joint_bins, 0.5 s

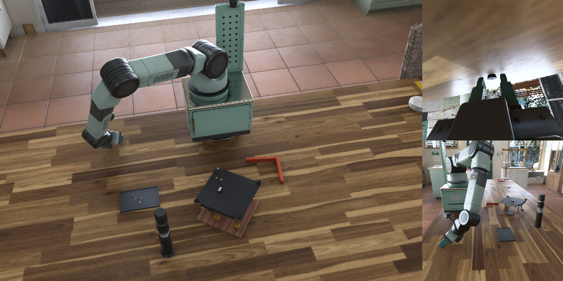R joints 59 72 -23 97 -18 44 -36, -37 -439 19, -66 23 -71, -34 -94 0, 30. Camera 1272 -223 1213, -71 11 -70, 18 98 -3

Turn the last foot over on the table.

128 128 128 128 128 128 128 68
